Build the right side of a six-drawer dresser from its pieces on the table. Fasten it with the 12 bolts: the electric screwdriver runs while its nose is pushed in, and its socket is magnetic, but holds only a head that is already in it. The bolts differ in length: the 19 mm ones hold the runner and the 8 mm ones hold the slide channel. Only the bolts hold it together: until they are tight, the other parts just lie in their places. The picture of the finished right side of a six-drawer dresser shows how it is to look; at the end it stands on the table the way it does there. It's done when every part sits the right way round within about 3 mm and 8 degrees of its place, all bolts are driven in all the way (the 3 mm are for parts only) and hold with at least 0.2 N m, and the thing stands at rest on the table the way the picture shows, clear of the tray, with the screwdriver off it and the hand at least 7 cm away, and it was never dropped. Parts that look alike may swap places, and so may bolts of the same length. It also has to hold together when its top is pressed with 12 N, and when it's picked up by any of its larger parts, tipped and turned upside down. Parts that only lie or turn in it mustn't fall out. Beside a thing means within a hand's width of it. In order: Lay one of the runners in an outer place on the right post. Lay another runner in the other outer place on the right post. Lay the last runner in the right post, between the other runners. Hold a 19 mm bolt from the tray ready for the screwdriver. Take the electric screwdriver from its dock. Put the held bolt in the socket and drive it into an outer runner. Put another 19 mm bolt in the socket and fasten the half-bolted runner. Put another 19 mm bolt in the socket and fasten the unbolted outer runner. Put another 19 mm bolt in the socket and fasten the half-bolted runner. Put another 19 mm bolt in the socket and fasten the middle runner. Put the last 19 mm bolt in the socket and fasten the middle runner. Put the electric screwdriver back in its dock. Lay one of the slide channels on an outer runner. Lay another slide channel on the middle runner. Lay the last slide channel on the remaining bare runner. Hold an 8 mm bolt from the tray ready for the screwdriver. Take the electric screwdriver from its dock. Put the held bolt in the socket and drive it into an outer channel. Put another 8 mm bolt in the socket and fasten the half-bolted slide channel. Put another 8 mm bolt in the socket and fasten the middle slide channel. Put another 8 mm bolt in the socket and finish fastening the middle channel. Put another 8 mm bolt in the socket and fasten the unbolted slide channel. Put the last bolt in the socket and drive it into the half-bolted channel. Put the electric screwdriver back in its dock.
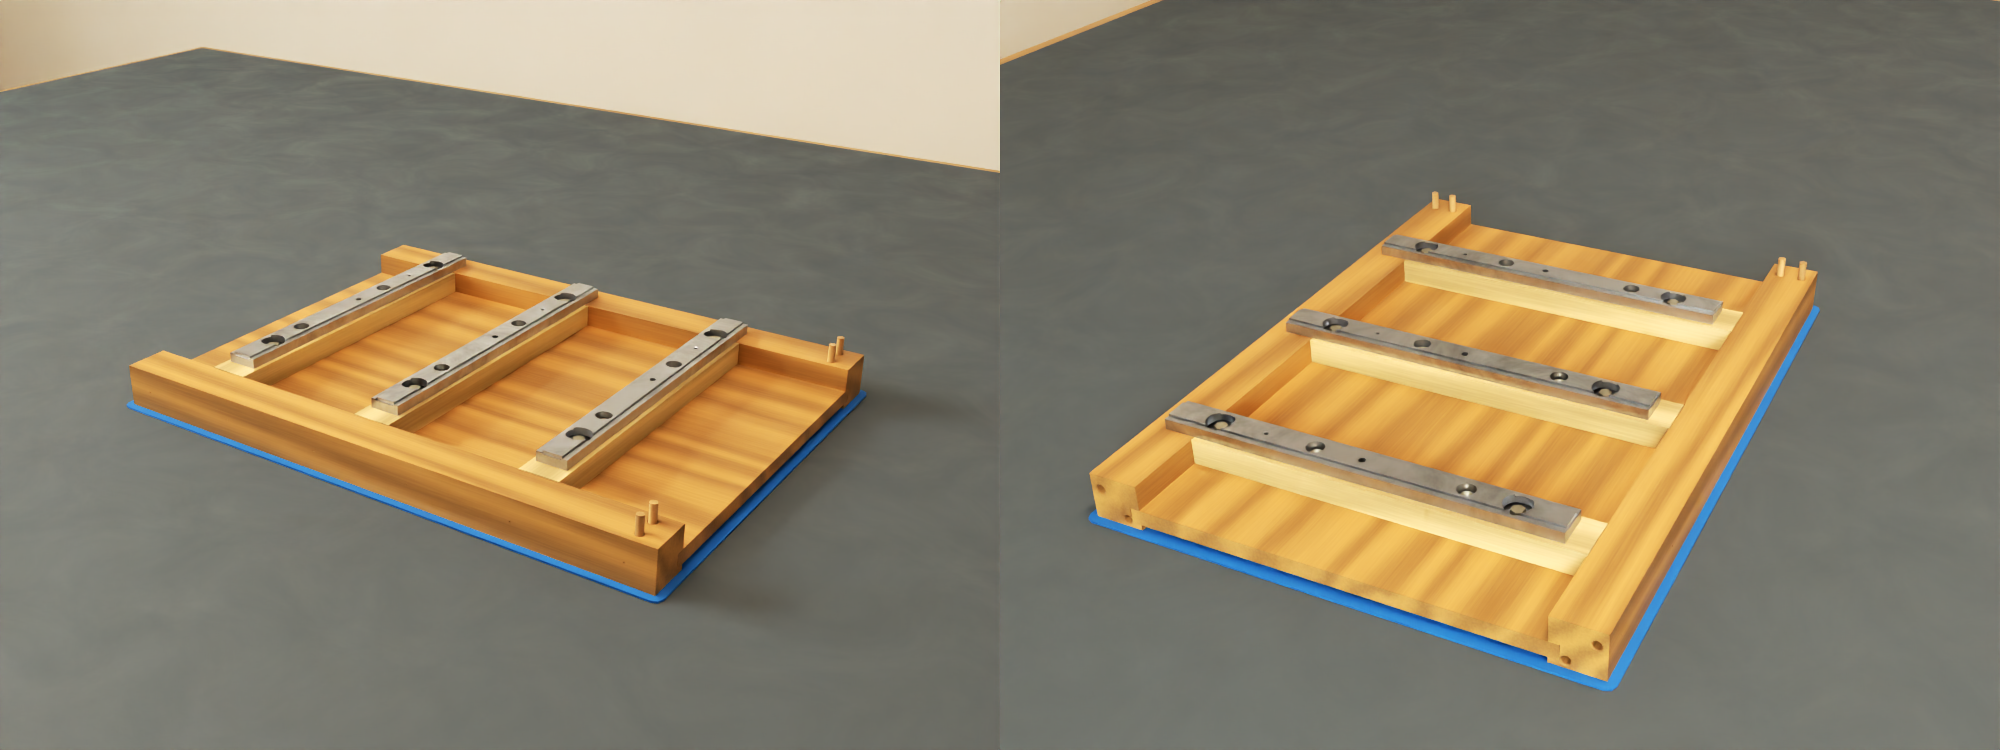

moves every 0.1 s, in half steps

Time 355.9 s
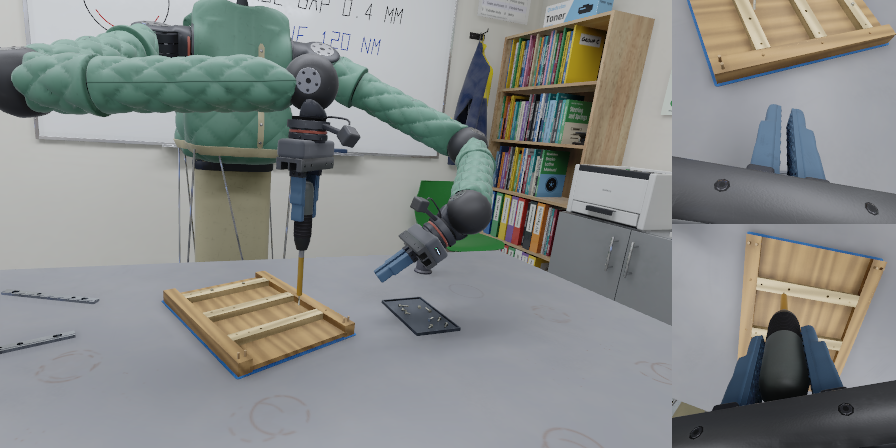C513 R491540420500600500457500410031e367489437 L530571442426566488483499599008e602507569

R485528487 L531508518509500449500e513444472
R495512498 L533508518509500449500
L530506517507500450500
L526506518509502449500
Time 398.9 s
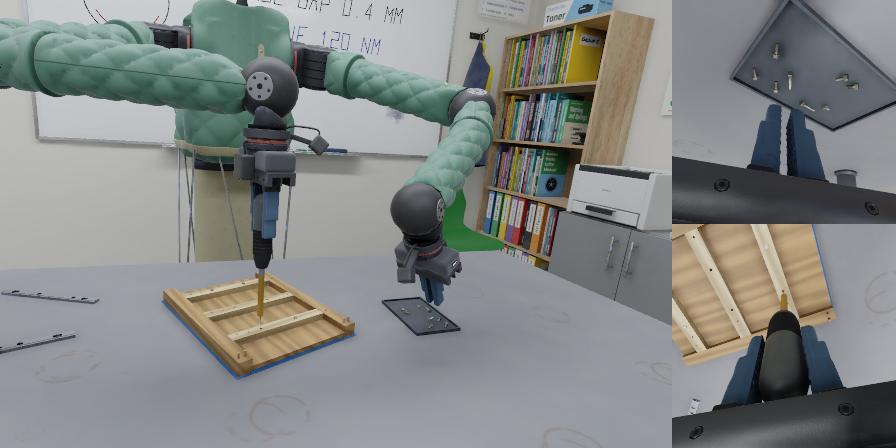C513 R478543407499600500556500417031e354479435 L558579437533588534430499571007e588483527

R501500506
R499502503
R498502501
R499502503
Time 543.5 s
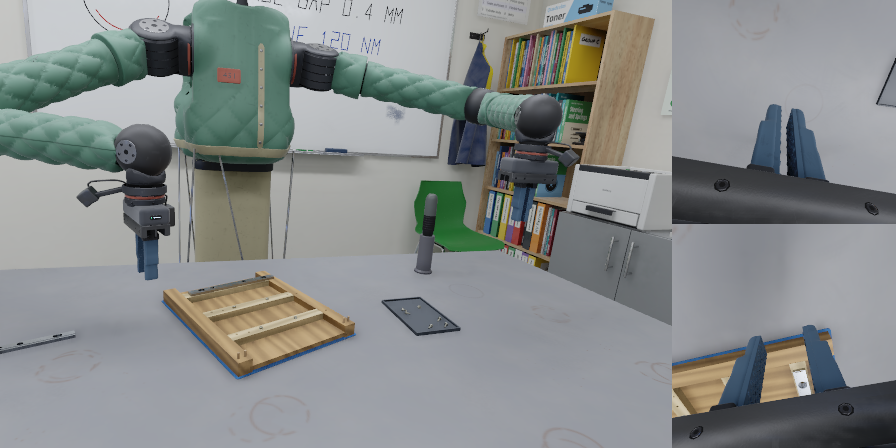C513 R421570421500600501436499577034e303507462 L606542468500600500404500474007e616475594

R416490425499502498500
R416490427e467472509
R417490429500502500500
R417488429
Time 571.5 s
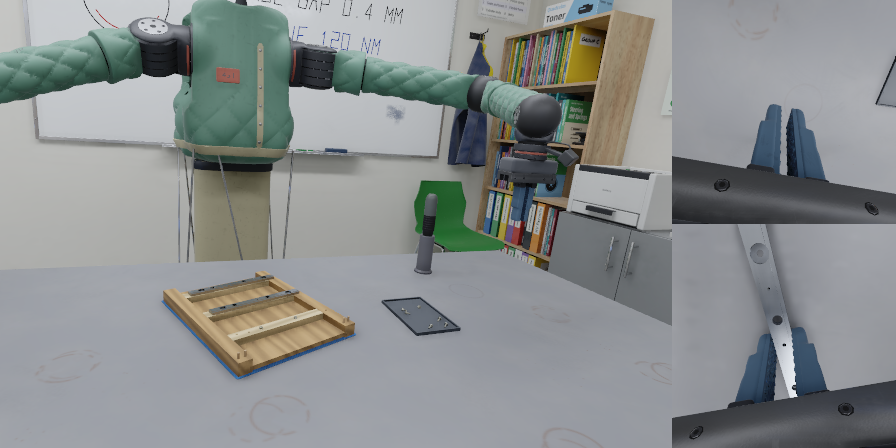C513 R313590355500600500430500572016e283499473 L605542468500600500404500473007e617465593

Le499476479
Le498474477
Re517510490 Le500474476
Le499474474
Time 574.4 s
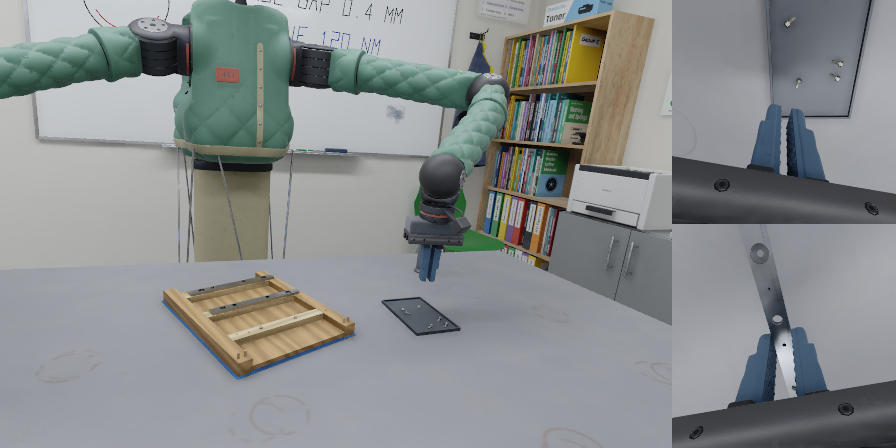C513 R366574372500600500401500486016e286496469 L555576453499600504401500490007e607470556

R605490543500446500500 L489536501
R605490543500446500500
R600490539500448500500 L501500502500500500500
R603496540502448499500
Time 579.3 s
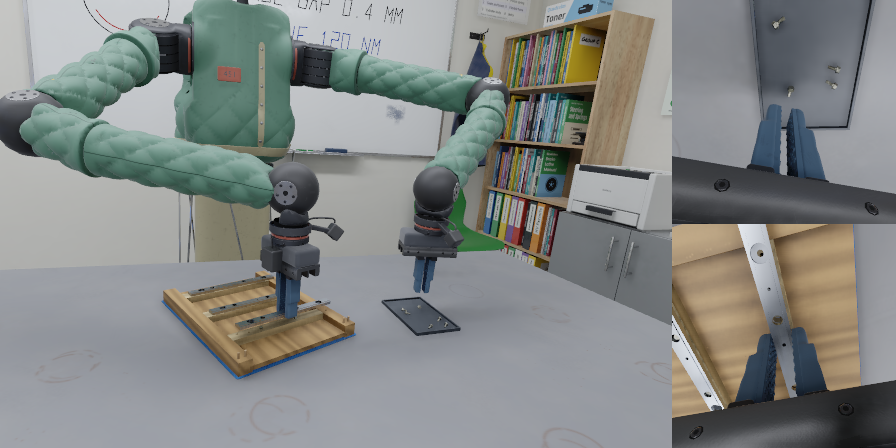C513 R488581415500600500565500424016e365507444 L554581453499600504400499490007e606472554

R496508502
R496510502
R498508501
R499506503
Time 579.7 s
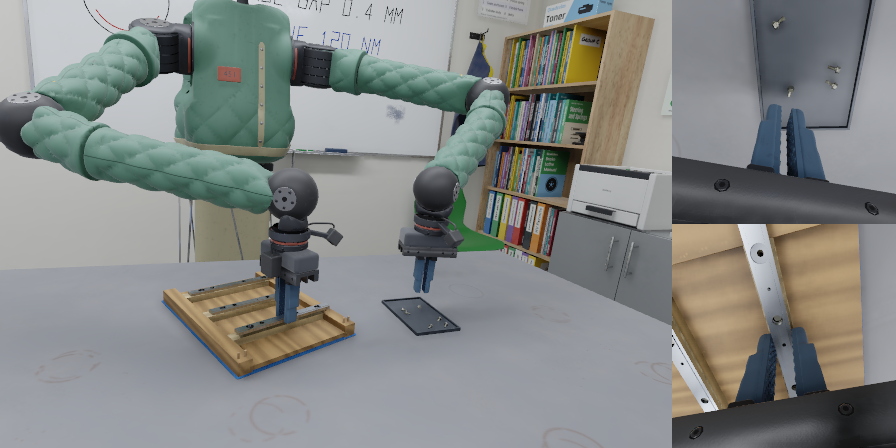C513 R487583415500600500565500424016e365508444 L554581453499600504400499490007e606472554

R496504502
hold
hold
R498502501
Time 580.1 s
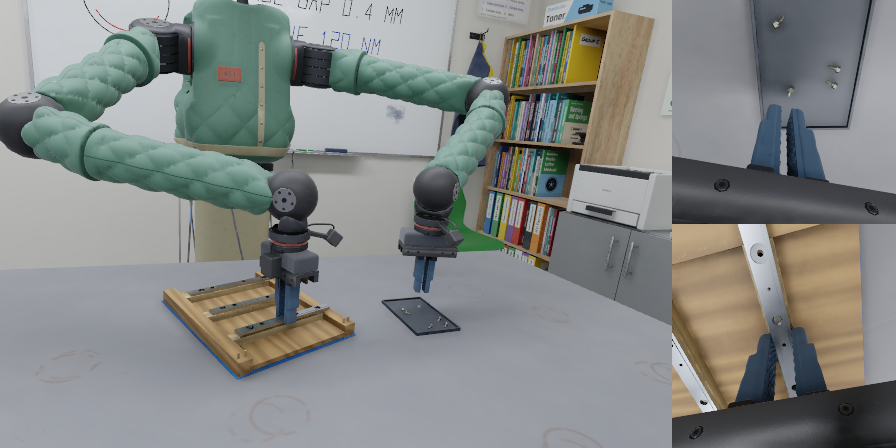C513 R487583415500600500565500424016e365508444 L554581453499600504400499490007e606473554

R499502503
hold
hold
R495500504
R495500503
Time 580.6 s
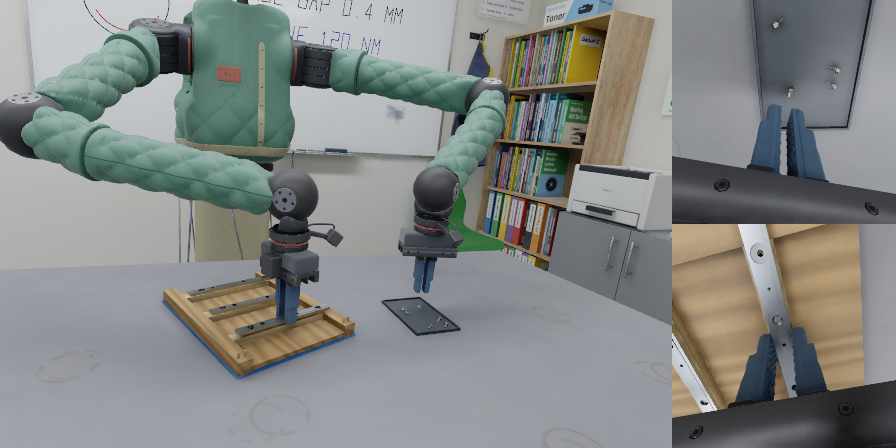C513 R487583415500600500565500424016e365508444 L554581453499600504400499490007e606473554

hold
R496502502
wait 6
Re518480491
hold
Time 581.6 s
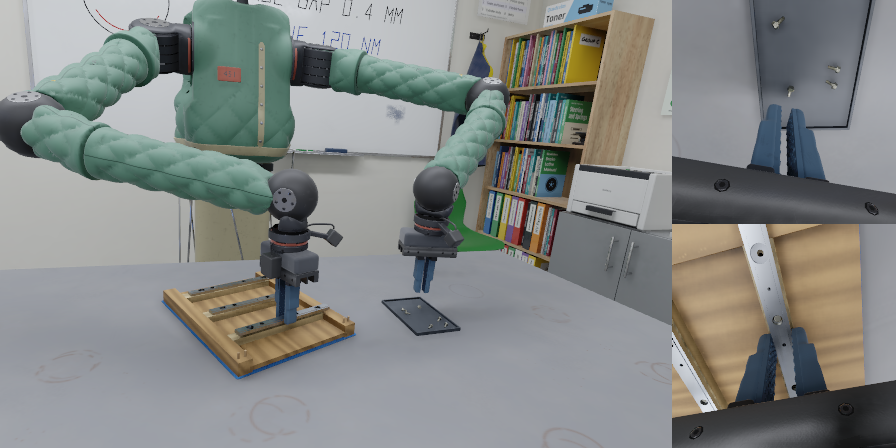C513 R487583415500600500565500424016e365506443 L554581453499600504400499490007e606472554

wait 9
R499504503
hold
R497506504
hold
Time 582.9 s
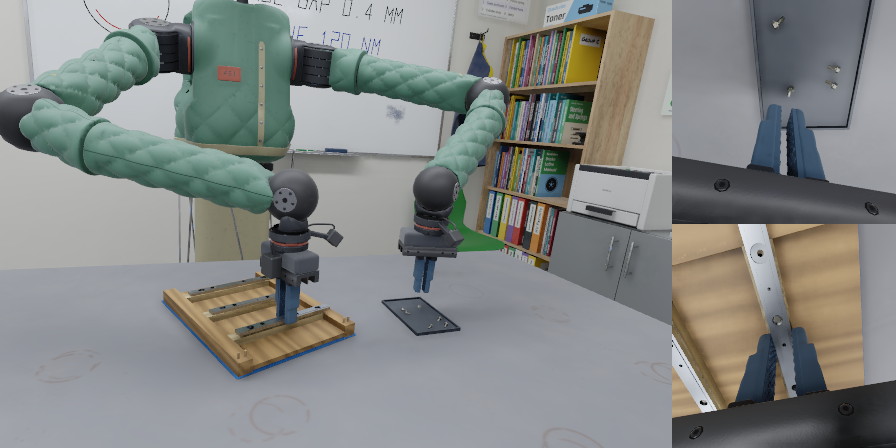C513 R487583415500600500565500424016e365505443 L554581453499600504400499490007e606472554

R495506503
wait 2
R496506502
R498506501
R499504503
hold
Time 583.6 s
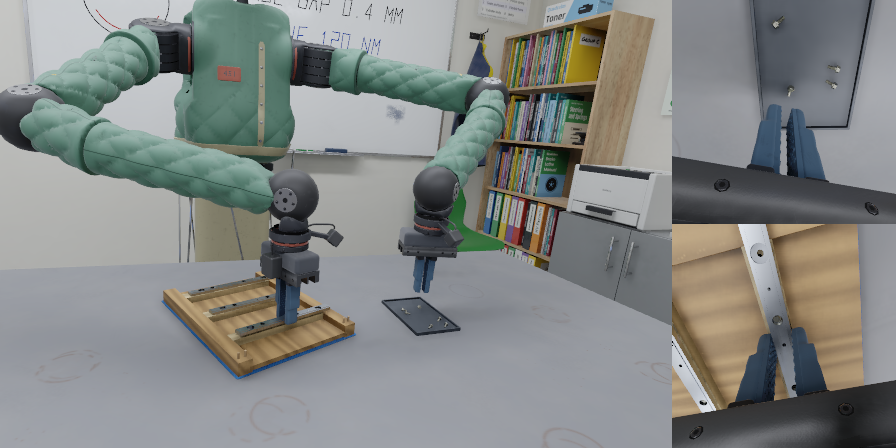C513 R488583415500600500565500424016e365505443 L554581453499600504400499490007e606472554

R496506502
R495506503
hold
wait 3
Re515498499
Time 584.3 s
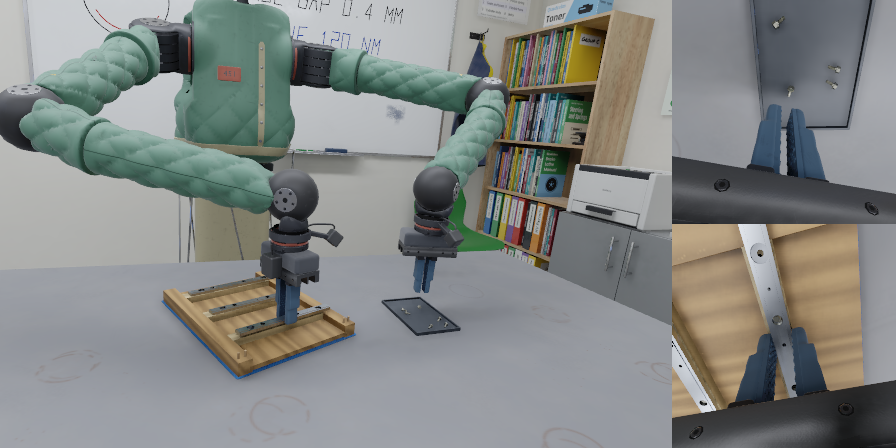C513 R488583415500600500565500424016e365505443 L554581453499600504400499490007e606472554

hold
hold
hold
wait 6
R497506504500498500500
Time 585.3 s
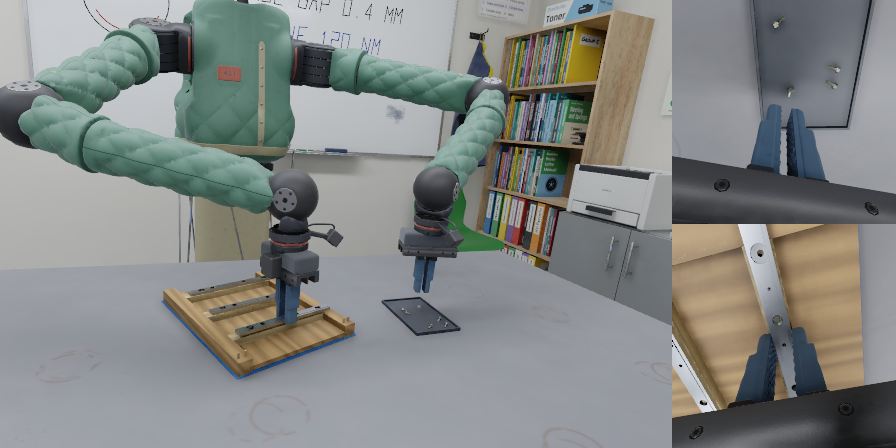C513 R488583415500600500565500424016e365503442 L554581453499600504400499490007e606472554

R500506504
R498504505
R495506504
R493506503
R492506502
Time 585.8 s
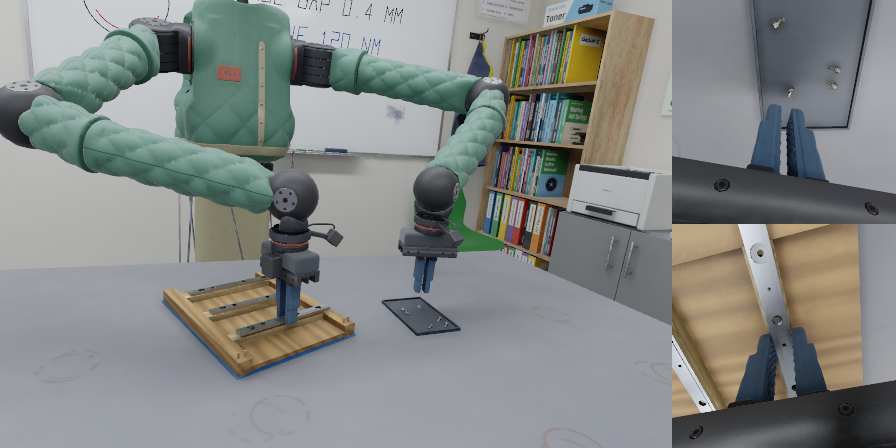C513 R488583415500600500566500425016e365503442 L554581453499600504400499490007e606472554

R496504500
R498506501
R501506502
R500506504
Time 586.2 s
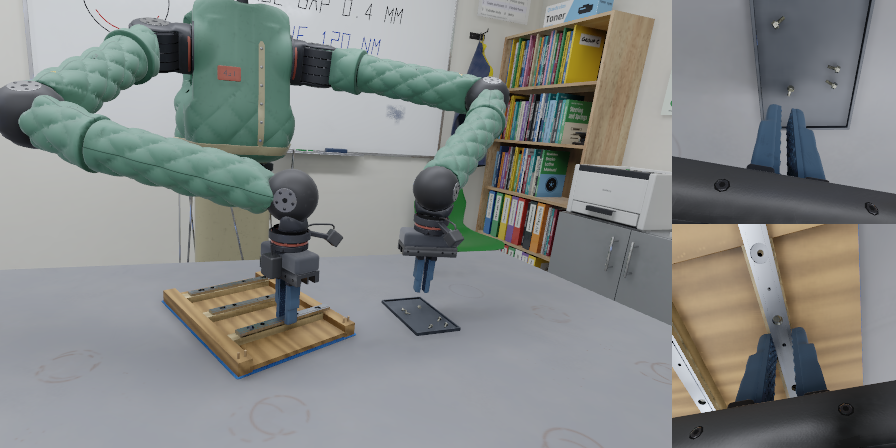C513 R488583415500600500566500425016e366503442 L554581453499600504400499490007e606472554

hold
R495506504
R495506503
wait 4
Re513502500
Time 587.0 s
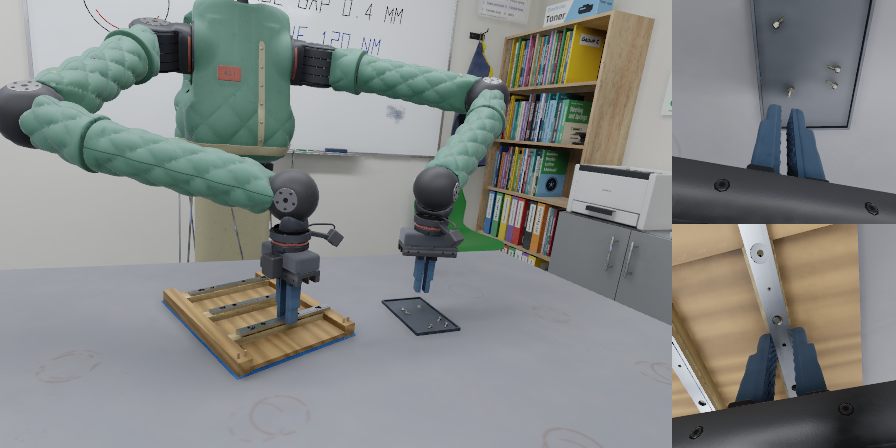C513 R488583415500600500566500425016e366503442 L554581453499600504400499490007e606472554

hold
hold
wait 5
R496496502
R498482501
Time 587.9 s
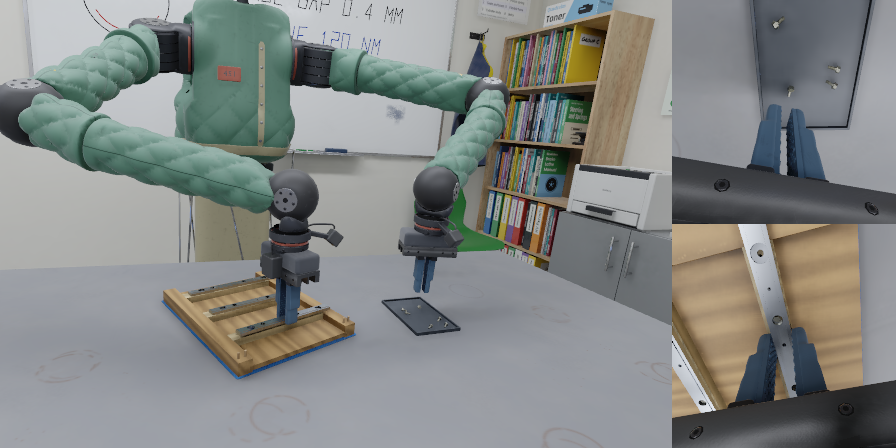C513 R488583415500600500566500425016e366502442 L554581453499600504400499490007e606472554

R501470502
R501466502
R499476503
hold
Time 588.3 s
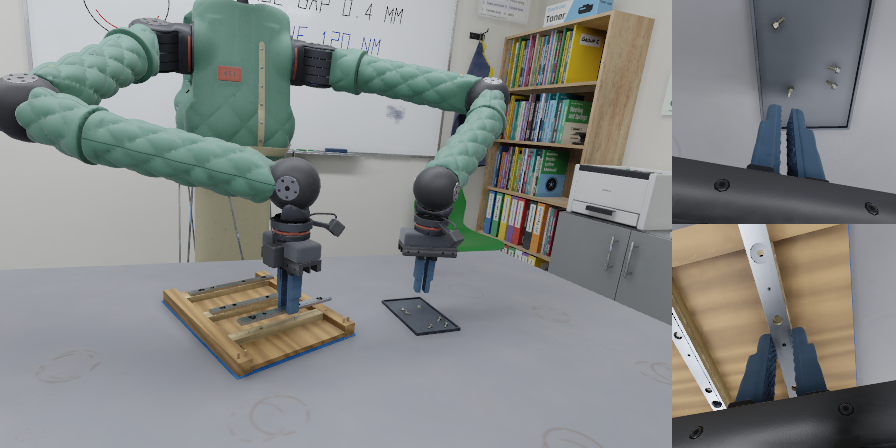C513 R488578415500600500566500425016e365500441 L554581453499600504400499490007e606472554

hold
hold
R498496501
hold
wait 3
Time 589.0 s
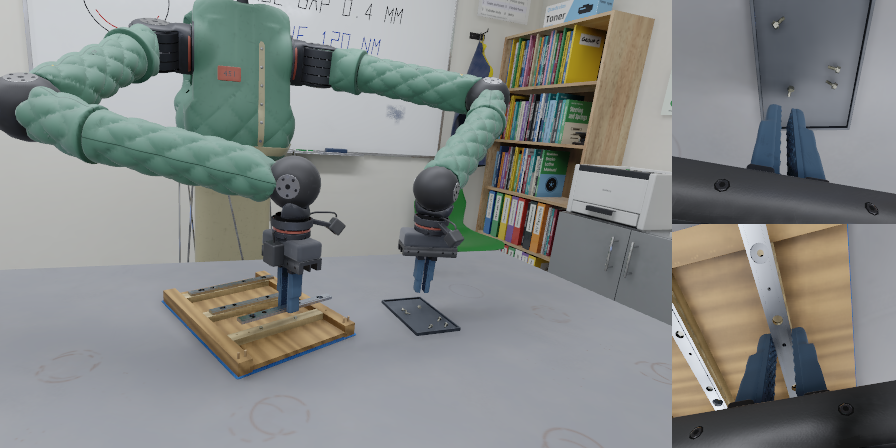C513 R488578415500600500566500425016e365500441 L554581453499600504400499490007e606472554

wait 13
R496504502
R492514502500502500500
R492514502
R494504501
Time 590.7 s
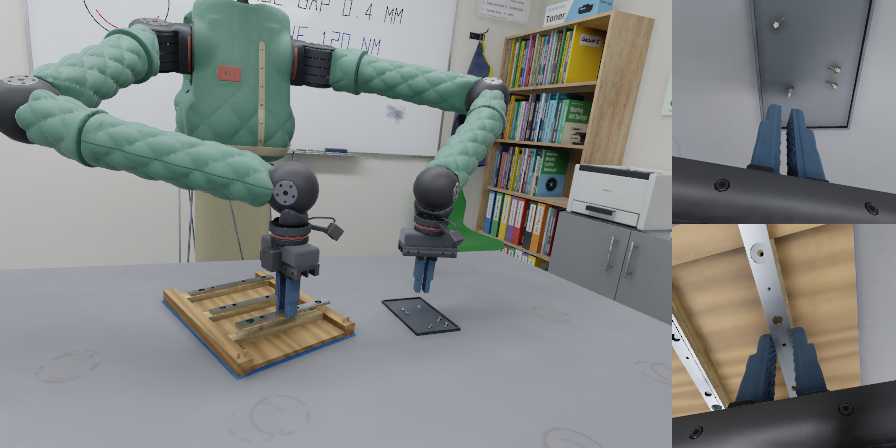C513 R487581415500600501565500424016e365501441 L554581453499600504400499490007e606472554

hold
hold
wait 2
R498500501
R498502501
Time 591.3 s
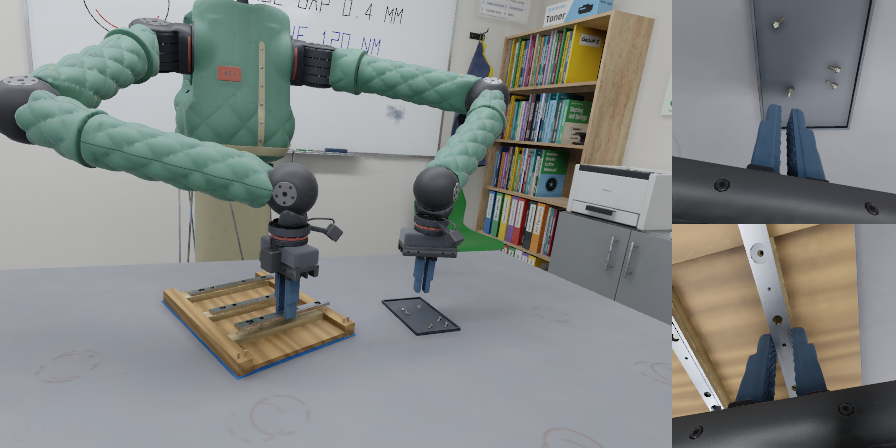C513 R487581415500600500565500424016e365501442 L554581453499600504400499490007e606472554

R498506501
R496510502
R497510504
R499506503
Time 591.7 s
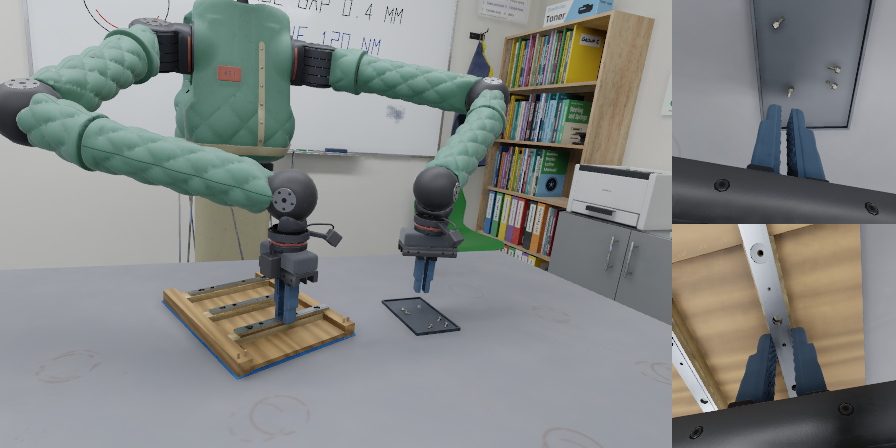C513 R487584415500600501565500424016e365502442 L554581453499600504400499490007e606472554

R498504501
hold
R498502501
hold
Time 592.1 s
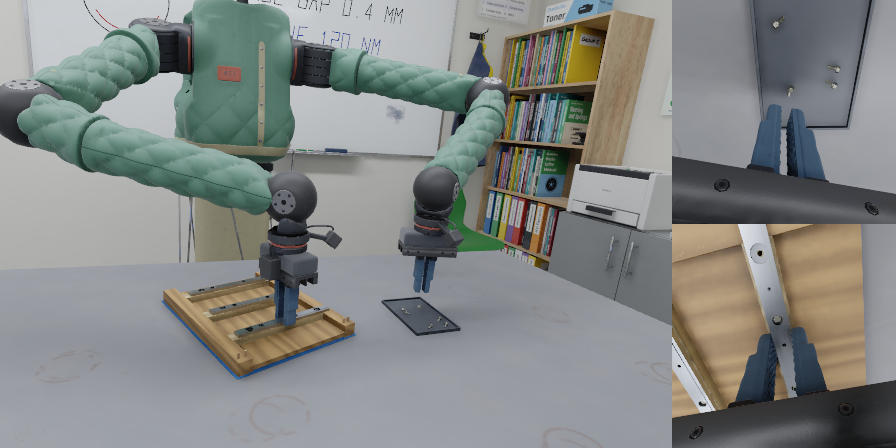C513 R487584415500600500565500424016e365503442 L554581453499600504400499490007e606472554

hold
R499502503
hold
R497500504
hold
R496500502
R498500501
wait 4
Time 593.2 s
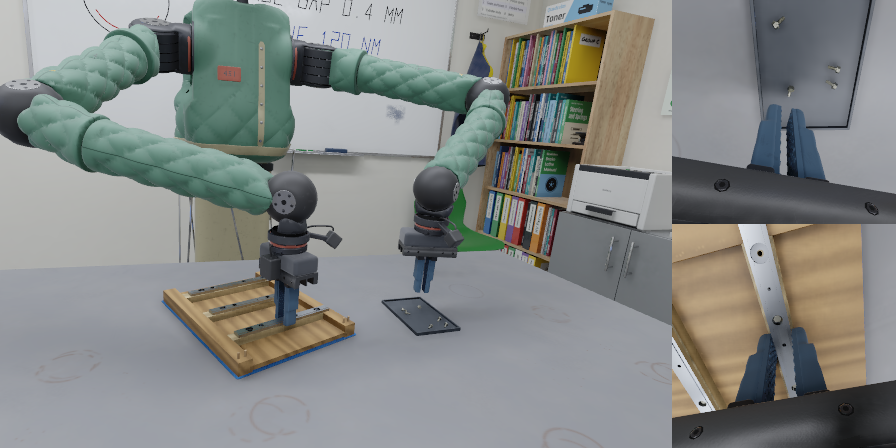C513 R487584415500600501565500424016e365503442 L554581453499600504400499490007e606472554

hold
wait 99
L496502502
L496518500
L494532501500498500500
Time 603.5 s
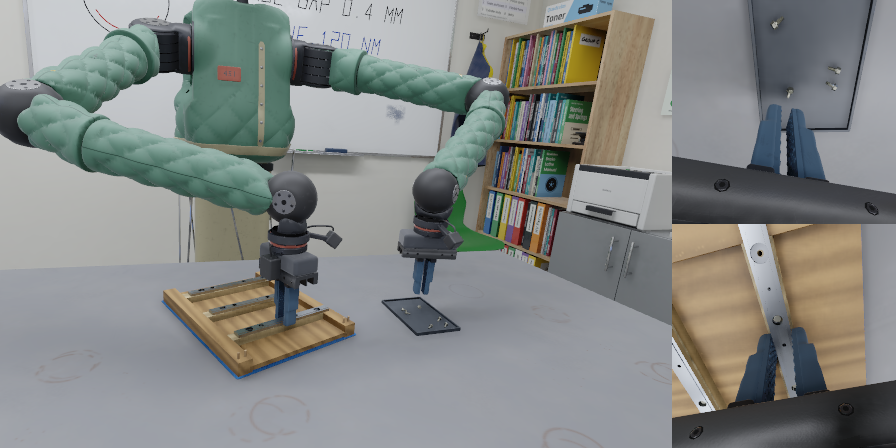C513 R487584415500600500565500424016e365503442 L553583453499600504400499490007e606473553

L495530503
L496524502
L498516501
L496510502
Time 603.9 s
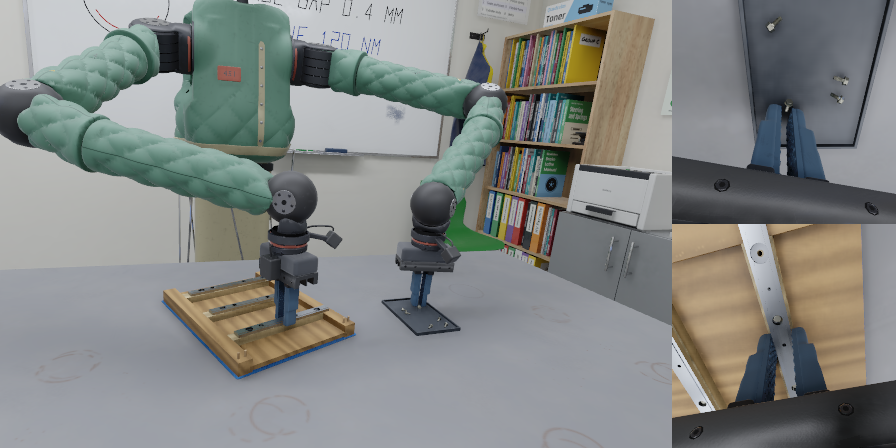C513 R487584415500600501565500424016e365503442 L553589453499600504401499489007e604477552

L496502502
hold
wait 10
L496500502500500500503
L496500502500500500503
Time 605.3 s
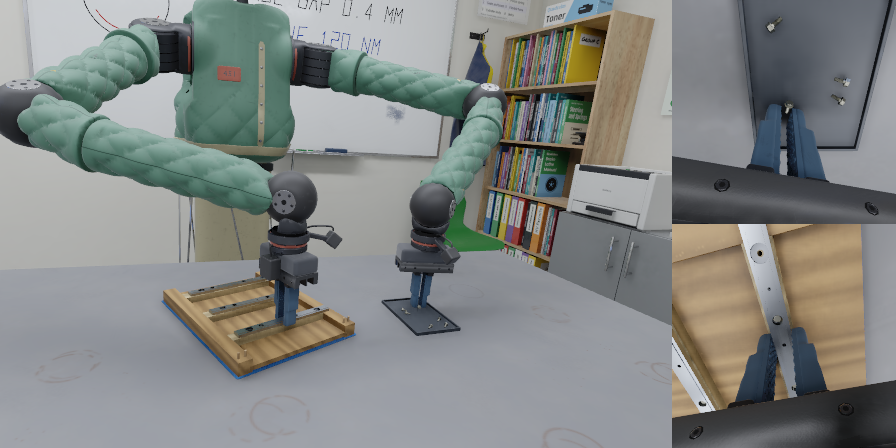C513 R487584415500600500565500424016e365503442 L553589453499600504401500489008e604477552

L496500502500502500493
hold
hold
hold
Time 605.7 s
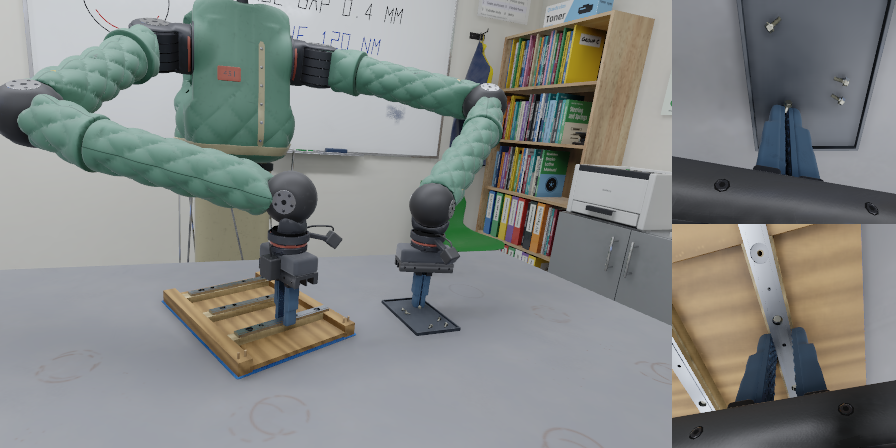C513 R487584415500600500565500424016e365503442 L553589453499600504401500490002e604477552

hold
hold
hold
hold
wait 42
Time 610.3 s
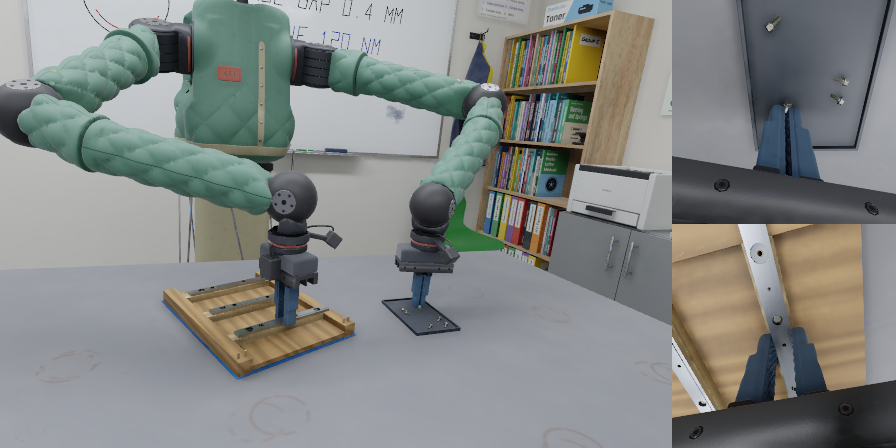C513 R487584415500600500565500424016e365503442 L553589453499600504401500490002e604477552

hold
hold
hold
hold
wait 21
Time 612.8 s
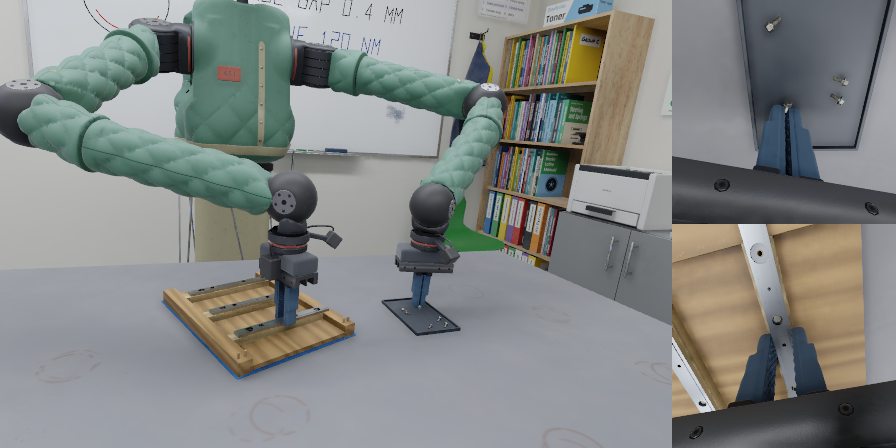C513 R487584415500600500565500424016e365503442 L553589453499600504401500490002e604477552

hold
hold
hold
hold
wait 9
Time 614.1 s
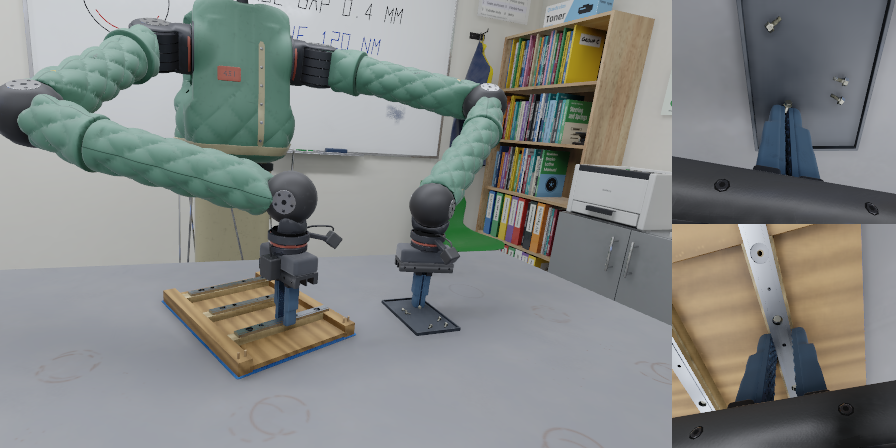C513 R487584415500600500565500424016e365503442 L553589453499600504401500490002e604477552

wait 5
L498494501
L501470502
R498498501500500500518 L511444504
L535432512
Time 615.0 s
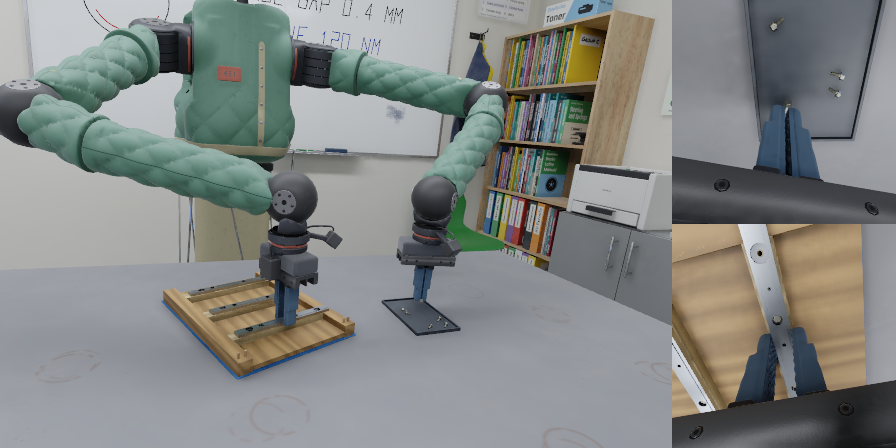C513 R487584415500600501565501424016e365503442 L554584453499600504401500490002e606474554

R499492503499500498519 L557432522e519468535
R500468504 L573434523
R506442508500498500500 L577436523498500501500
R524438531500494500500 L577442523
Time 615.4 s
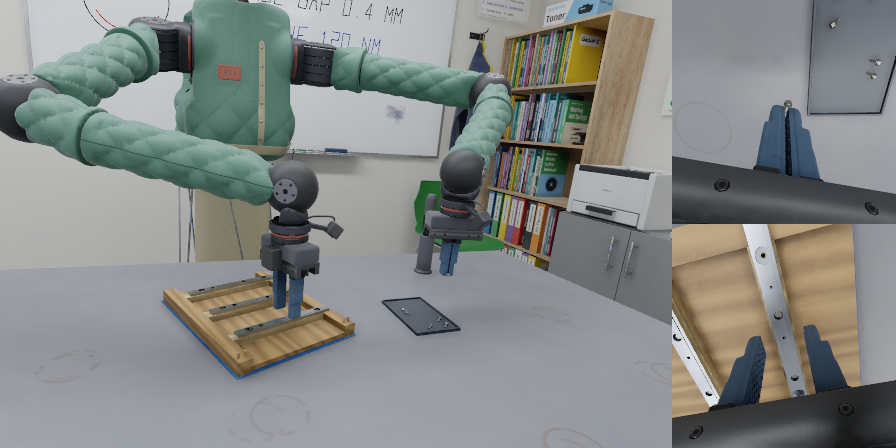C513 R488578416500600500566500425035e365500441 L569570457499600503401499490002e611467566

R543442553500490500504 L577440523
R555452569500486500500 L576438524499500498500e514474538
R558458574500484500500e562490495 L574436525
R558458574500486500500 L576438524499500498500
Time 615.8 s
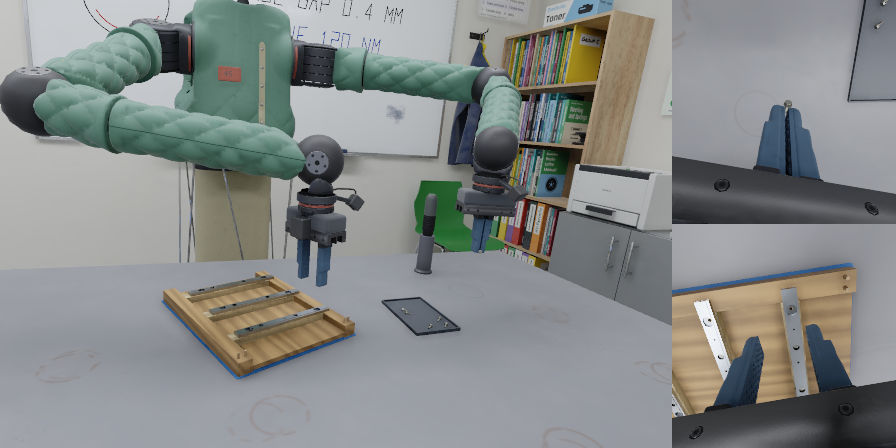C513 R499568429500600500573500431039e373496440 L585558462499600502400499490002e615461578

R558454574500486500504 L576438524
R559458578500484500500 L574440525
R559458578500484500500 L568444521497498499500
R558458574500486500500 L552458517e502488514
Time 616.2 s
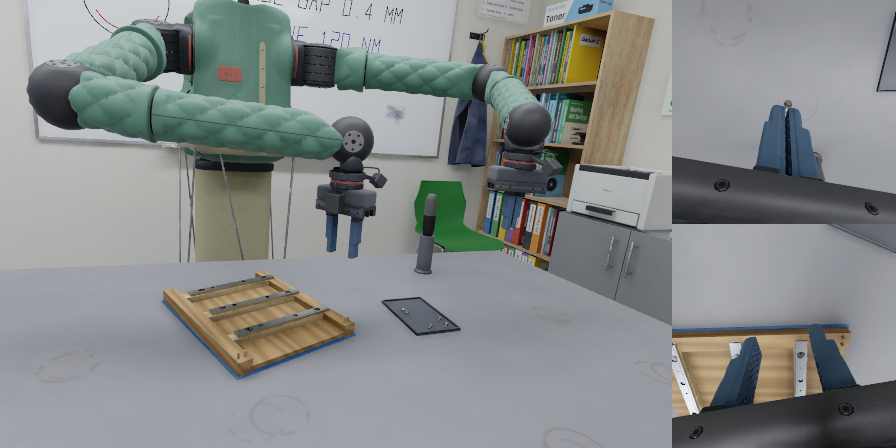C513 R512559445500600500580500440043e385493440 L601546467499600501401499489002e617458589

R559458572500486500504 L535472512
R562456575500484500500 L516482506
R560460571500486500500
R561456573500486500500
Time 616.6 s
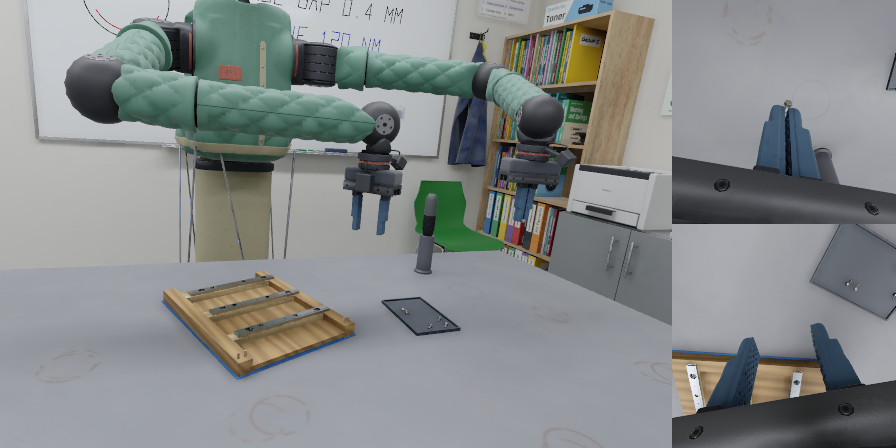C513 R526551460500600500586500449047e400489442 L607543468499600501401499489002e618456591

R560458575500486500503
R558460576500484500500e582496523 L497496504
R560460575500484500500
R558460574500486500500
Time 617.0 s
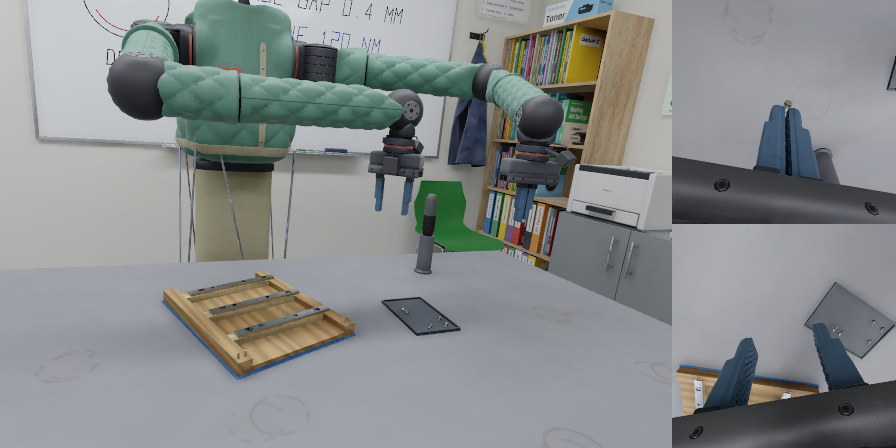C513 R539543476499600500591500459050e416487445 L607543469499600501401499489002e618457591

R559456578501486497504
R557460577501486497500
R558458576500484500500
R560456575500484500500
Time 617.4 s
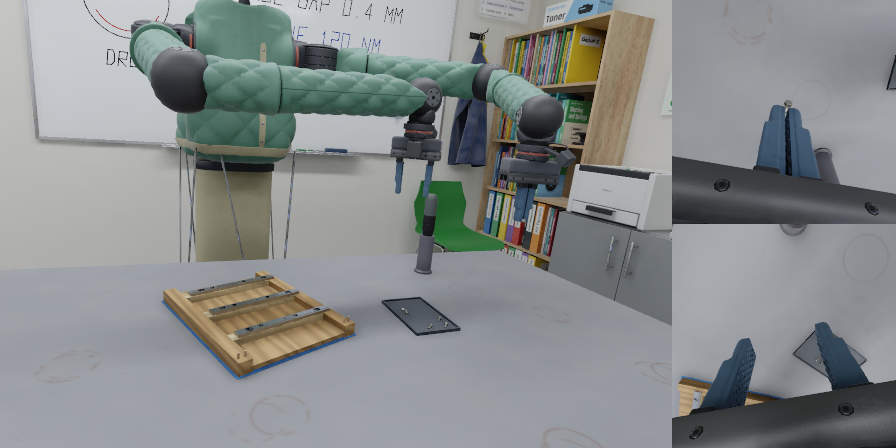C513 R552535492500600500595500469054e432482452 L607543469499600501401499489002e618456591

R560456575500486500504 L498496501
R556462571500486500500e579488549
R549468565499488498500
R536486547499492498500
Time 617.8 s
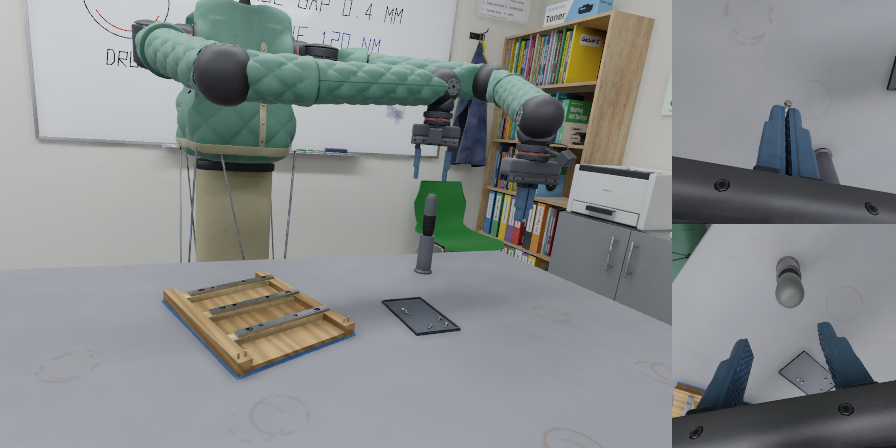C513 R565527508499600500598500479058e447478460 L607543469499600501401499489002e618456591

R520502528500494500500
R508506512
hold
hold
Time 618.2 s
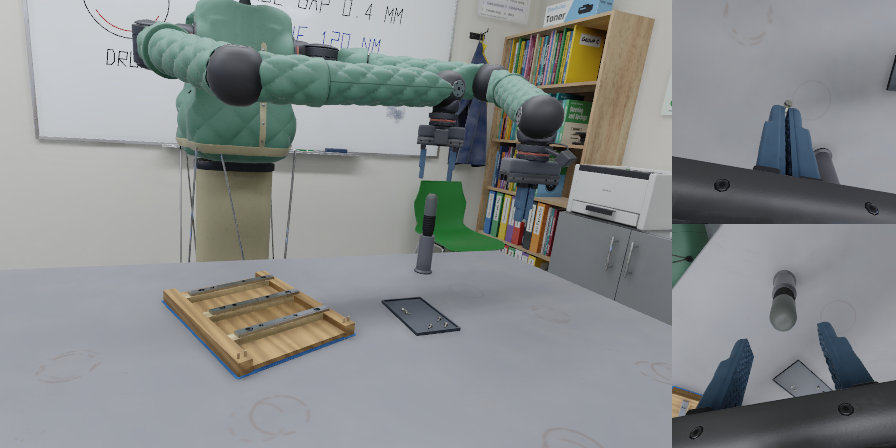C513 R568528511499600500598501482058e451478463 L607543468499600501401499489002e618456591

hold
hold
hold
hold
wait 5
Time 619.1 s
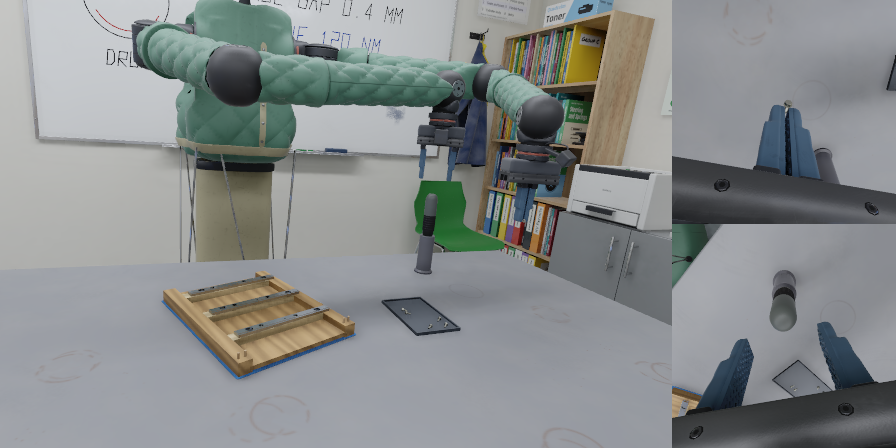C513 R568528511499600500598501482058e451478463 L607543468499600501401499489002e618456591

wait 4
R496500502
R497518504
R497540504499500498500
R497562504
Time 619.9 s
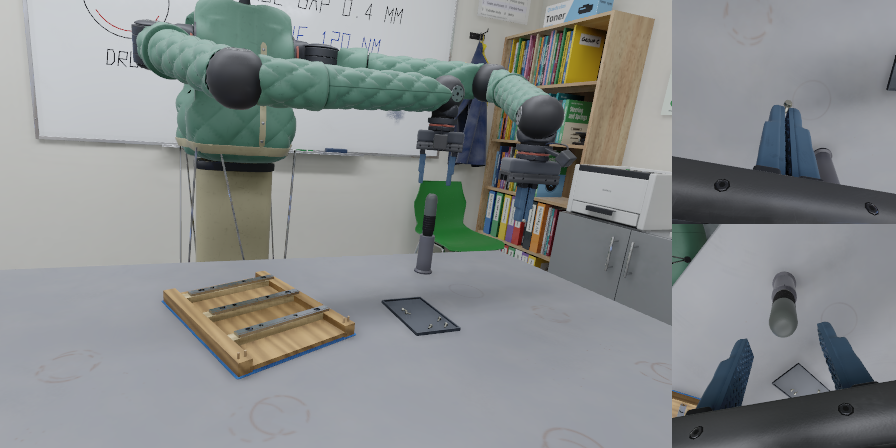C513 R568532511500600500598500482058e451480463 L607543469499600501401499489002e618456591

R497576504e505550520
R499574503
R498566501
R498548501
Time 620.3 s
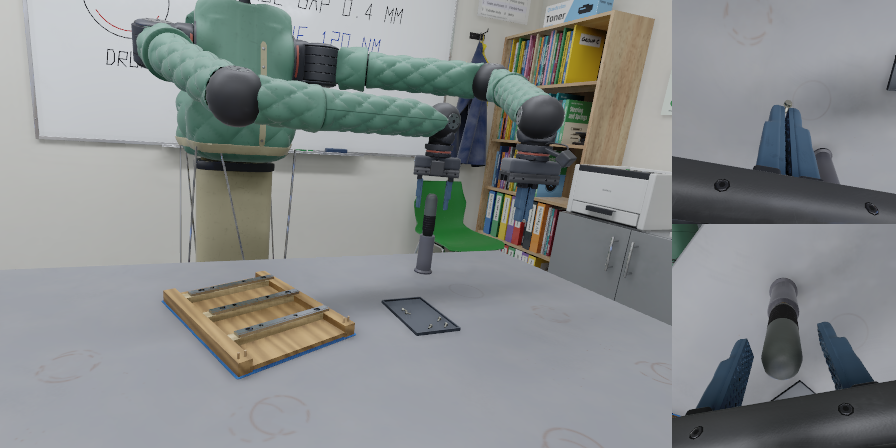C513 R569548511500600500598500482058e450488466 L607543468499600501401499489002e618456591

R498534501
R498516501
hold
hold
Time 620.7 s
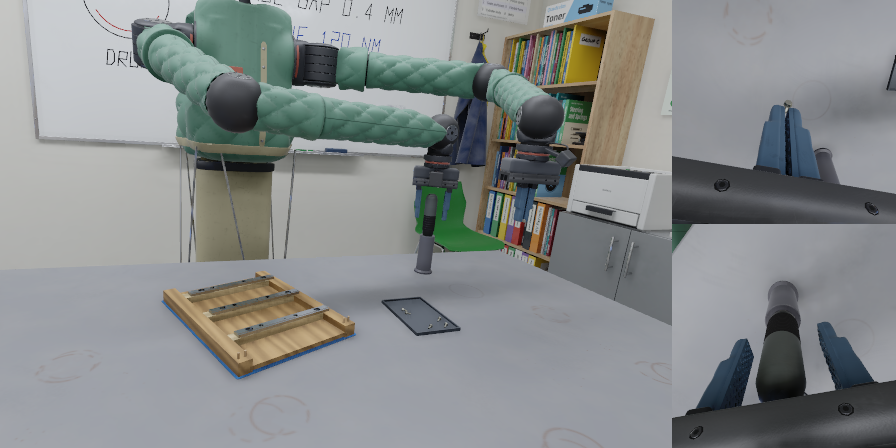C513 R569553511500600500598500482058e450490466 L607543468499600501401499489002e618456591

hold
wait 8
R498498501500500500460
R498498501500500500460
R496496502500500500460
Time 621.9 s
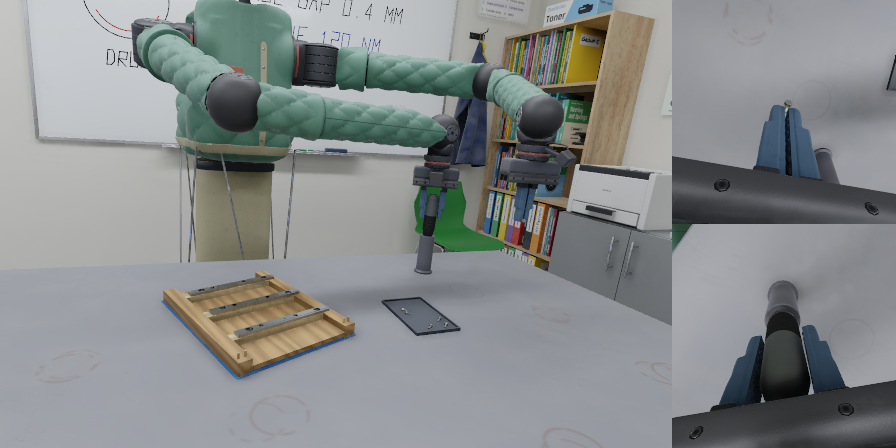C513 R568554511500600500598500482031e450490466 L607543468499600501401499489002e618456591

R496496502500500500467
hold
hold
hold
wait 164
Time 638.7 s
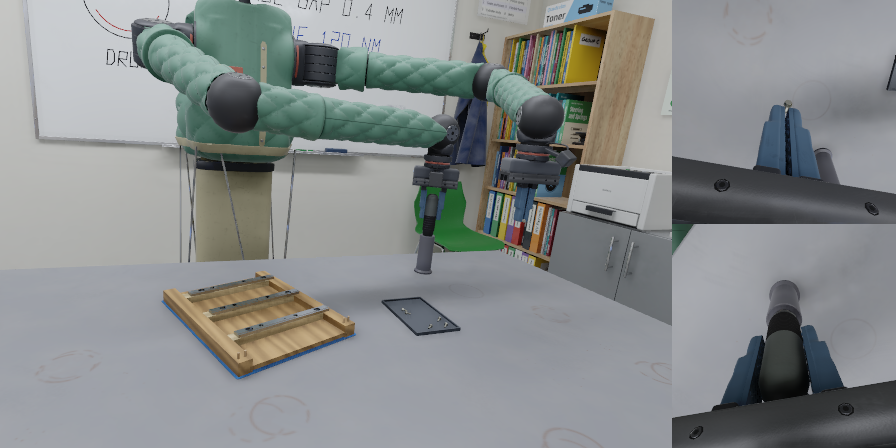C513 R568554511499600500598501481031e450490466 L607543468499600501401499489002e618456591

hold
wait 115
R498492501
R498468501
R496436502
